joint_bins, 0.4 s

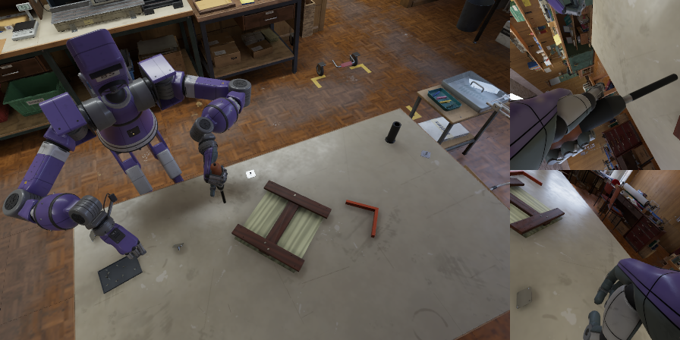R joints 87 56 -50 109 61 -73 25, 556 -211 173, 0 -1 -100, 94 34 -1, 5, tips 18 33 106, 18 61 108, 6 44 74, -10 40 66. L joints 108 52 -73 120 28 -60 -18, 625 152 311, 86 39 -34, -38 92 10, 0, tips 66 -96 78, 21 -30 73, 5 -26 65, -11 -25 60. Torso joints 382. Base. Camera 1149 -87 1119, -52 33 -79, 59 80 -5

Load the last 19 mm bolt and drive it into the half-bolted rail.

129 127 127 127 127 127 128 12 128 128 128 128 128 128 128 128 128 128 128 128 128 129 128 127 128 130 128 0 128 128 128 128 128 128 128 128 128 128 128 128 128 118 94 128
